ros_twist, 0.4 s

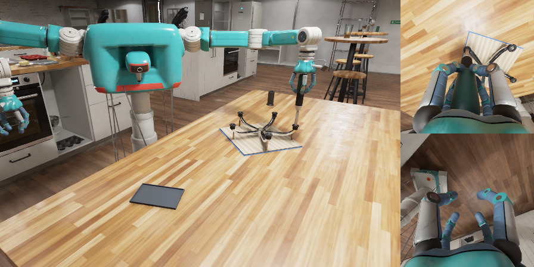R 346 -466 149, -1 0 -100, -63 -78 1, 50, tips 0 -31 123, 32 0 123, 0 32 123, -32 0 123. L 454 644 237, 3 1 -100, 87 -48 3, 23, tips 0 15 122, 14 0 121, 0 -21 122, -21 0 122. Base. Camera 1349 -52 512, -88 25 -41, 27 96 0

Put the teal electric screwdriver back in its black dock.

right_twist: {linear: {x: 0.000, y: 0.000, z: 0.000}, angular: {x: 0.00, y: 0.00, z: 0.00}}
right_gripper: {position: 0.050}
right_thumb: {thumb_x: 0.000, thumb_y: 0.000, thumb_z: 0.000}
right_index: {index_x: 0.000, index_y: 0.000, index_z: 0.000}
right_middle: {middle_x: 0.000, middle_y: 0.000, middle_z: 0.000}
right_ring: {ring_x: 0.000, ring_y: 0.000, ring_z: 0.000}
left_twist: {linear: {x: 0.000, y: -0.001, z: 0.014}, angular: {x: 0.00, y: 0.00, z: 0.00}}
left_gripper: {position: 0.008}
left_thumb: {thumb_x: 0.000, thumb_y: 0.000, thumb_z: 0.000}
left_index: {index_x: 0.000, index_y: 0.000, index_z: 0.000}
left_middle: {middle_x: 0.000, middle_y: 0.000, middle_z: 0.000}
left_ring: {ring_x: 0.000, ring_y: 0.000, ring_z: 0.000}
cmd_vel: {linear: {x: 0.000, y: 0.000}, angular: {z: 0.000}}
